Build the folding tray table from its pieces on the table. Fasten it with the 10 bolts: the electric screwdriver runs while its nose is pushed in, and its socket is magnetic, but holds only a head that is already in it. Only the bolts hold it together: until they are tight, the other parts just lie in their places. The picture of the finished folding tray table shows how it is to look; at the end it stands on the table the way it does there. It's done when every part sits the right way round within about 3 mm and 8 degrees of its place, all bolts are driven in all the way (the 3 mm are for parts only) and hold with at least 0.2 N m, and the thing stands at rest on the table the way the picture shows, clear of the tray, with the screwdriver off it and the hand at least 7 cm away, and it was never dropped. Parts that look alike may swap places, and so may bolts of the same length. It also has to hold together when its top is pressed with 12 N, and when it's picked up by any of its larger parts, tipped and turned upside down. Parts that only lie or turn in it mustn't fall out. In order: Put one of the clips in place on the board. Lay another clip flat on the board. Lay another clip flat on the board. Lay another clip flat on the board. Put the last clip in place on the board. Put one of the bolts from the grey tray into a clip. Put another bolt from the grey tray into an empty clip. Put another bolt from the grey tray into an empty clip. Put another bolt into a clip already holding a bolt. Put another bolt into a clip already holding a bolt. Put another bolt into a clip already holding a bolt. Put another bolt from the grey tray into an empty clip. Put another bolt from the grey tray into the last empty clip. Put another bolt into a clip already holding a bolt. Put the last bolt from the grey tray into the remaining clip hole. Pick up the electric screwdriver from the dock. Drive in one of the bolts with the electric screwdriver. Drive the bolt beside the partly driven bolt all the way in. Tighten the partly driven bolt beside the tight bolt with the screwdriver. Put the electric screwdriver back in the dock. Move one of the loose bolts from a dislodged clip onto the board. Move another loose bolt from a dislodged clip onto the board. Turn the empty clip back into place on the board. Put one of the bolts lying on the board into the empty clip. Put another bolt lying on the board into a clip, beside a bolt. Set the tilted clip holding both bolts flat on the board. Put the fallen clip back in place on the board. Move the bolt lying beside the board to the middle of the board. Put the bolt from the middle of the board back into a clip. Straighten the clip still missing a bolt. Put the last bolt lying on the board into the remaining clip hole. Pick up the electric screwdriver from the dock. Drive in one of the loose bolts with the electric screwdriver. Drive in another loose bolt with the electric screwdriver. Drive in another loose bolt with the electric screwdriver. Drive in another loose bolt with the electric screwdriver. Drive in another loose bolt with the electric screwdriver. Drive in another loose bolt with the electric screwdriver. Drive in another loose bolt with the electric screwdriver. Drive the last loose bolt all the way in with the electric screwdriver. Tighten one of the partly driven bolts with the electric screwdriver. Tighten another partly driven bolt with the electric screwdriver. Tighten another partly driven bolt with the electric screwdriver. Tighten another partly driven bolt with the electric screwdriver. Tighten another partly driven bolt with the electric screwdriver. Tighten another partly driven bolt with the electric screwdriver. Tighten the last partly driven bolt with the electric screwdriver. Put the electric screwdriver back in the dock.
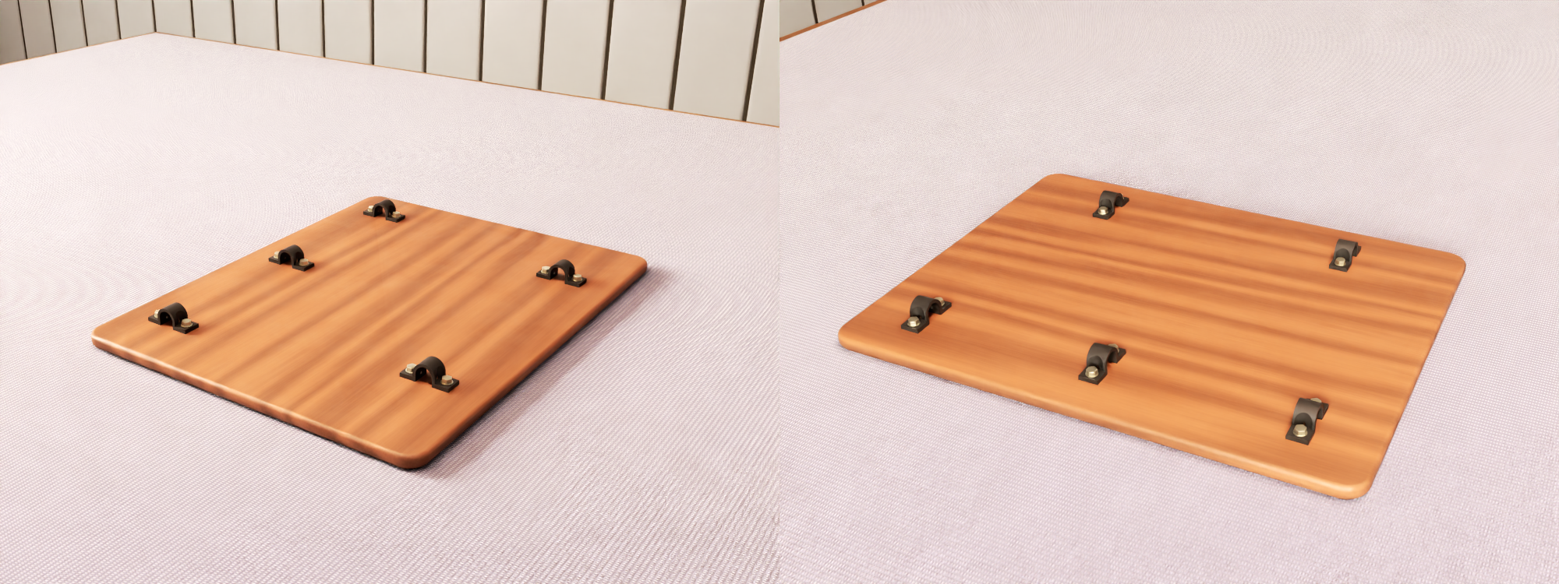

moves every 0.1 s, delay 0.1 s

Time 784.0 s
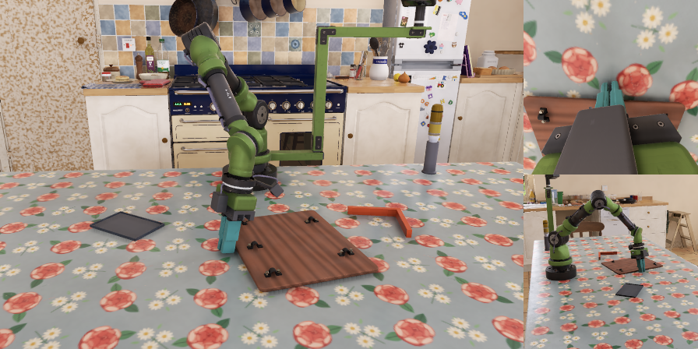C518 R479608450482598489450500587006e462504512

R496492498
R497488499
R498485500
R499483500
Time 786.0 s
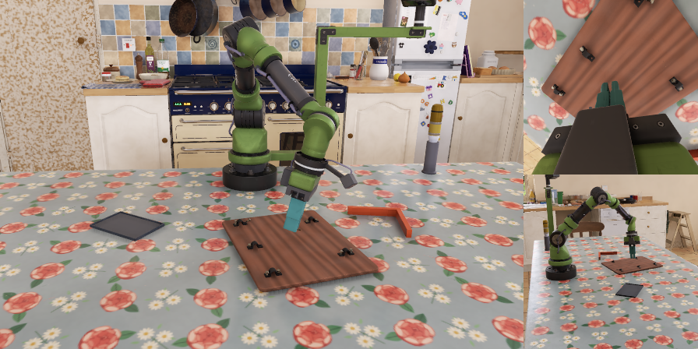C518 R516598456479598504534504594006e485503506

R502515502502502499500
R500512501e493510492
R499507500
R499503500
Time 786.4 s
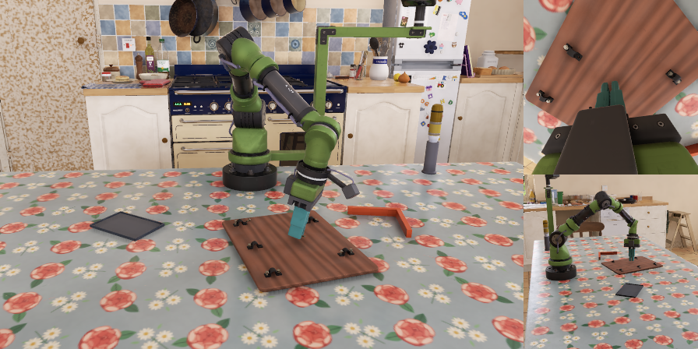C518 R517603457480598508537500593006e482508502

hold
hold
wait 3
R500502500
R500504500
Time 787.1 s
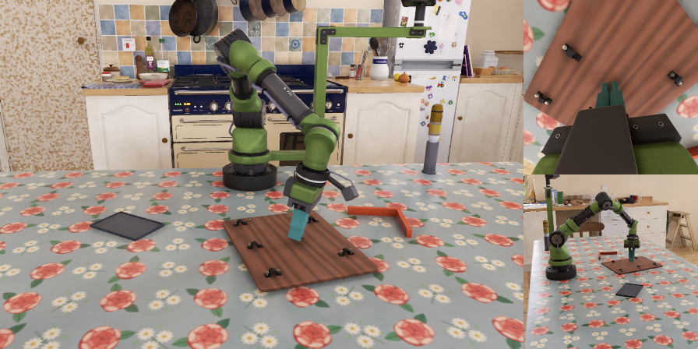C518 R517604457480598507537501593006e482508502

R500505500
R500504500
R500503500
R500503500
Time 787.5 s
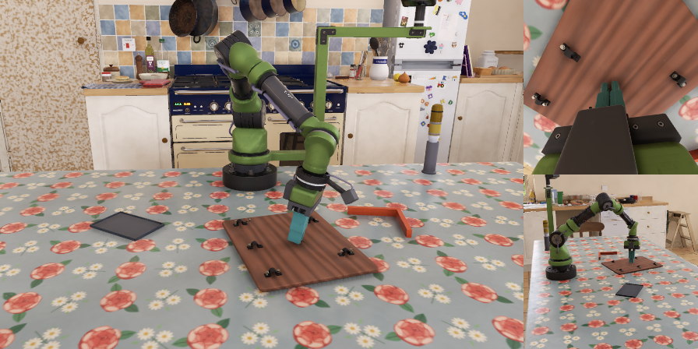C518 R516605457480598507537501593006e482509502

hold
R500502500
R500503500
R500500500
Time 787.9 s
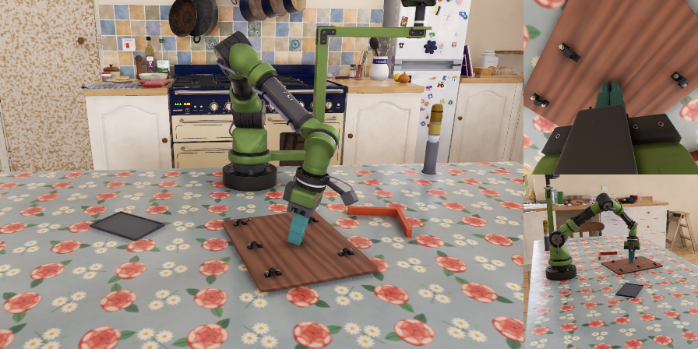C518 R516606457480598507537500593006e482509501

hold
hold
hold
hold
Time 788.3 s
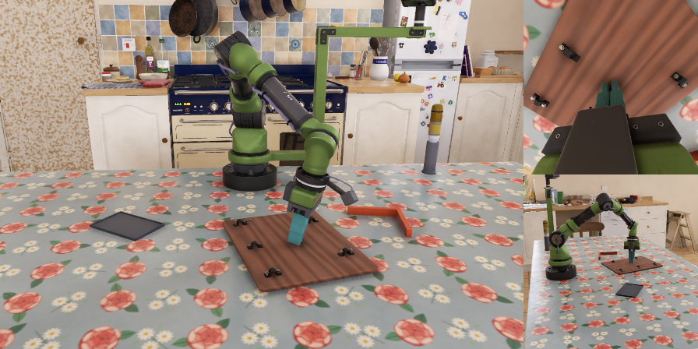C518 R516606457480598507537500593006e483509501

R500500500500500500514
R500500500500500500507
hold
hold
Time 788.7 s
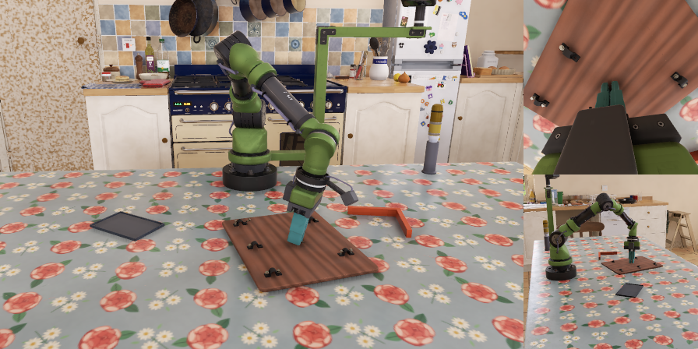C518 R516606457480598507537500593013e483509501

hold
hold
hold
hold
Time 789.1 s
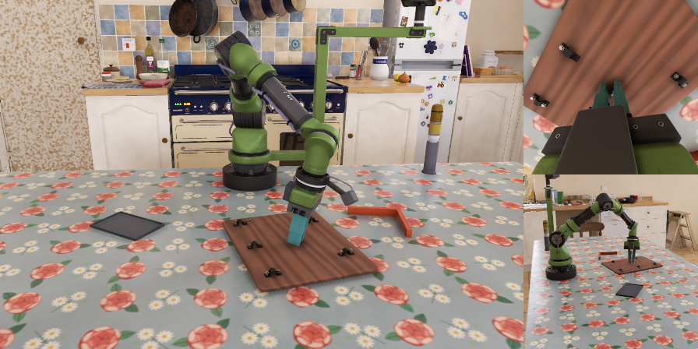C518 R516606457480598507537500593013e483509501

hold
hold
hold
hold
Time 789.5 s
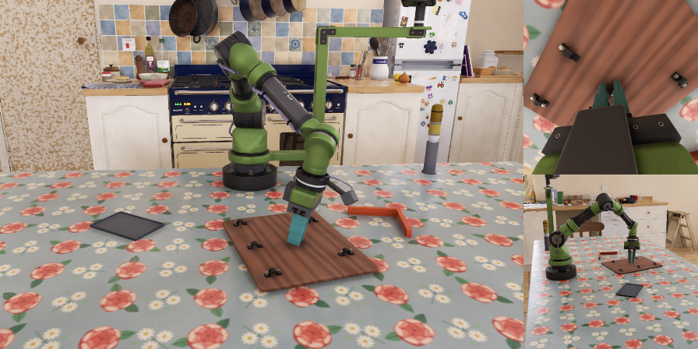C518 R516606457480598507537500593013e483509501

hold
hold
hold
hold
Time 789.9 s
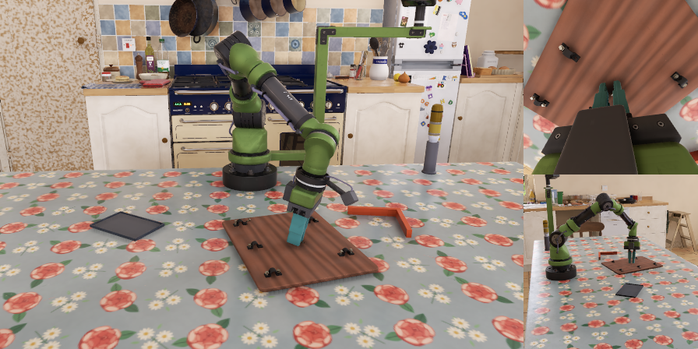C518 R516606457480598507537500593013e483509501

hold
hold
hold
hold
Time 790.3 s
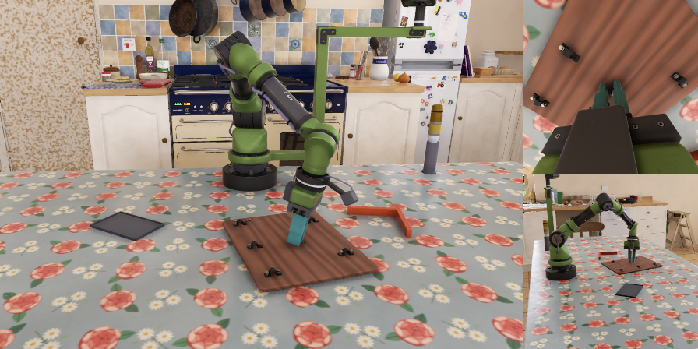C518 R516606457480598507537500593013e483509501

hold
hold
hold
hold
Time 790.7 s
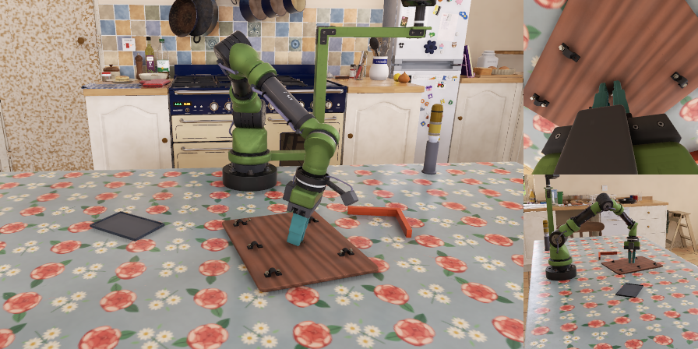C518 R516606457480598507537500593013e483509501

hold
hold
hold
hold
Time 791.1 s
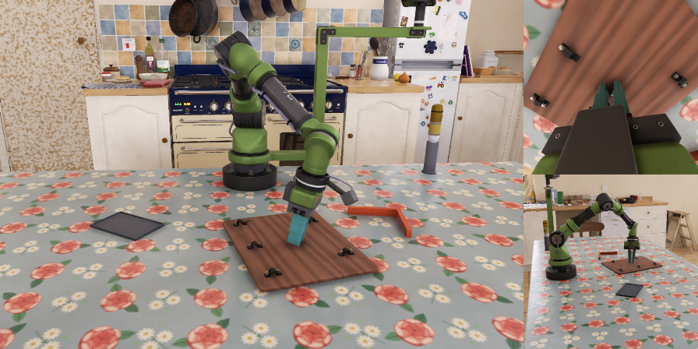C518 R516606457480598507537500593013e483509501

hold
hold
hold
hold
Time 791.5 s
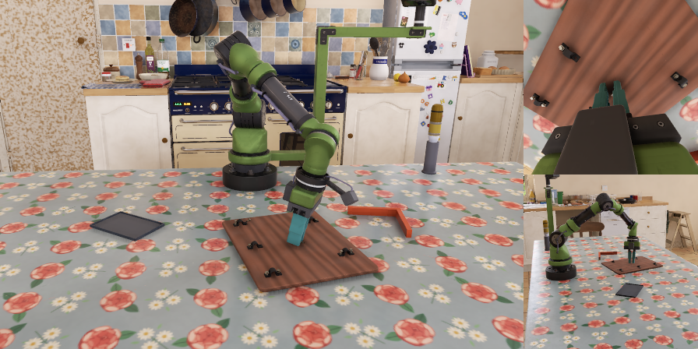C518 R516606457480598507537500593013e483509501

hold
hold
hold
hold
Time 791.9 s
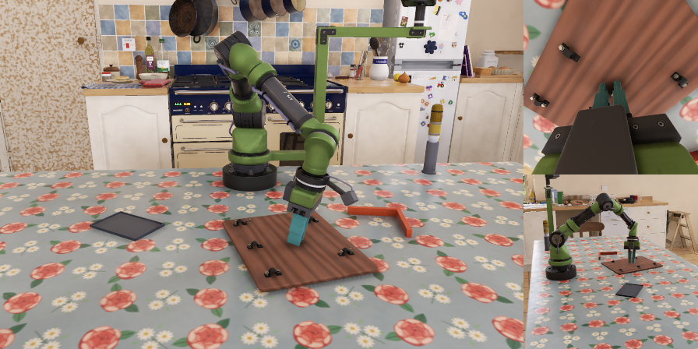C518 R516606457480598507537500593013e483509501

hold
hold
hold
hold
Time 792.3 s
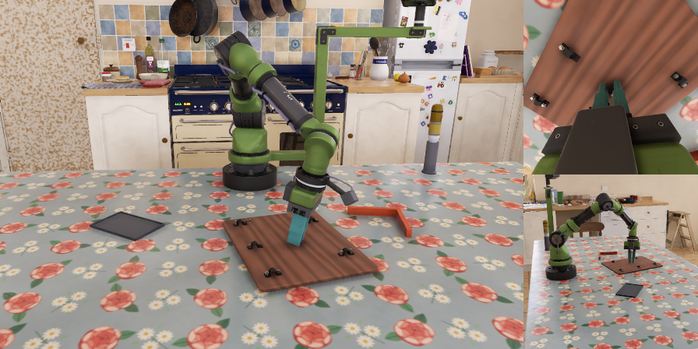C518 R516606457480598507537500593013e483509501

hold
hold
hold
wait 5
R500499500
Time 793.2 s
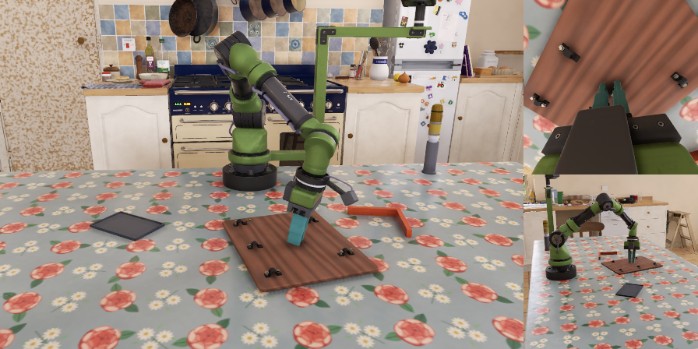C518 R516606457480598507537500593013e483509501

R500497500
R501494500
R501491500
R500491500e495499501
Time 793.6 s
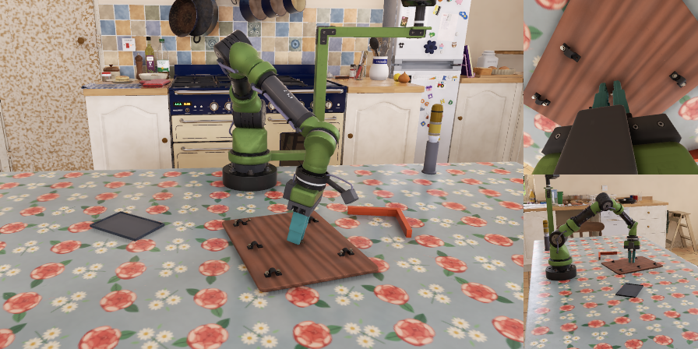C518 R517605457480598507537500593013e483508502

R499493500
R499495500e494501500
R500495500
R500495501500499500500
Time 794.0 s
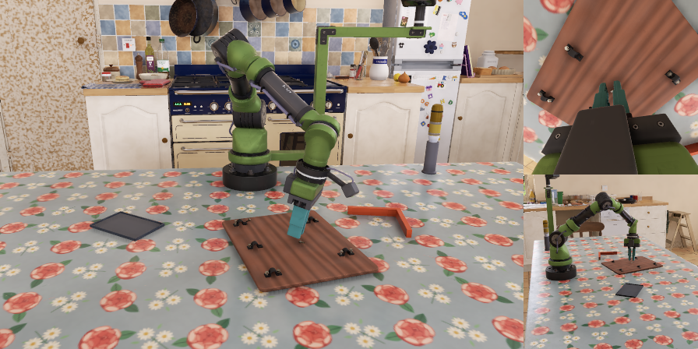C518 R516601457480598507537501593013e480508502

R500494501499498499500
R500495503497494498500
R499497504494487496500
R499499506490479494500
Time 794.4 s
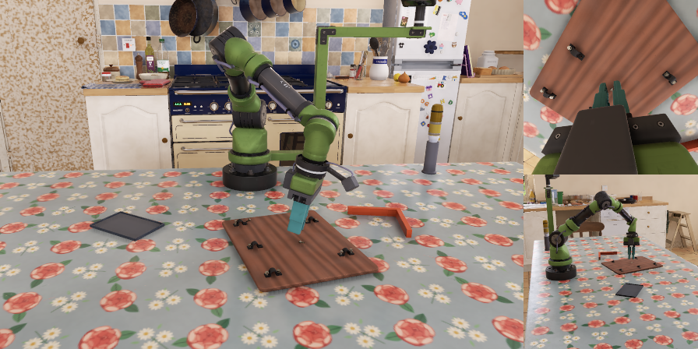C518 R517599458482598503531503595013e478505506

R498500508487472492500
R499500510484465493500
R499499511482462496500
R499499511482460499500
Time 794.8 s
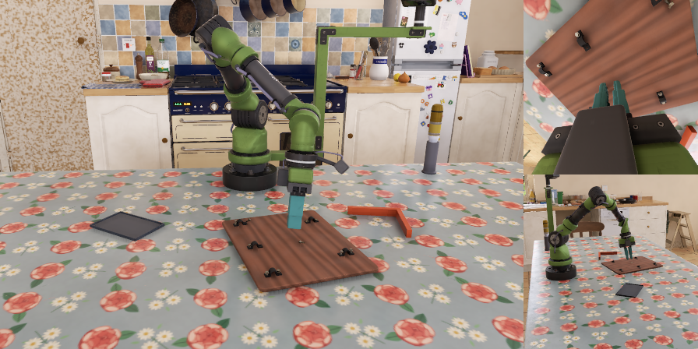C518 R516599461494598481495519598013e470499513

R500498509483460502500
R500498508483460505500e484494518
R500497507483460507500
R501498505483460510500e481502510
